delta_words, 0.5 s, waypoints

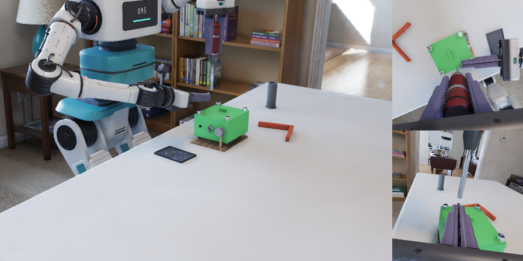R 48 461 1631, 73 18 66, 68 -3 -74, 2. L 68 304 1646, 0 100 0, -74 0 -67, 34. Camera 615, 1 34 94, 100 -3 0

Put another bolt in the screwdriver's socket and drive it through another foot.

R left 27 down 1 near 54 tipnear 27 ccw 7 tipleft 6 close 2 L up 1 close 34
